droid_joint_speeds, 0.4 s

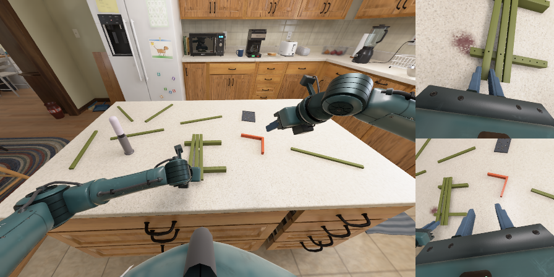R joints 84 67 -70 124 67 -76 -132, 491 -249 263, 63 11 -77, 18 -98 0, 45. L joints 54 29 -78 113 26 -88 -105, 467 65 47, 55 -2 -83, -4 -100 -1, 17. Torso joints 345. Base. Head -2 39. Camera 115 -3 524, 78 -3 -63, -4 -100 0

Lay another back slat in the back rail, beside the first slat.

[0.00, 0.00, 0.00, 0.00, 0.00, 0.00, 0.00, 0.59, -0.02, 0.00, -0.02, -0.02, -0.02, 0.03, 0.01, 0.92, 0.000, 0.000, 0.000, 0.000, 0.00, 0.00]
